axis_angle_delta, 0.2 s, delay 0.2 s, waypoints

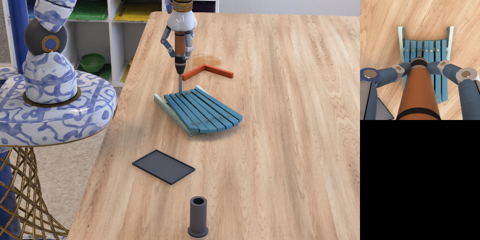R 399 267 183, -4 6 -100, 100 0 -4, 29, tips 0 -24 146, 20 9 145, -17 14 144. Base. Camera 531 -1468 903, -7 87 -48, 100 8 0

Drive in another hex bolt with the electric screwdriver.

position: -0.1 0.1 0.1; rotation: 0.99 -0.05 -0.10 0.1; gripper: 1.4; thumb: 0.0 2.1 -1.0; index: -2.5 -1.2 -1.5; middle: 2.1 -1.6 -1.4
base: 0.0 0.0 0.0
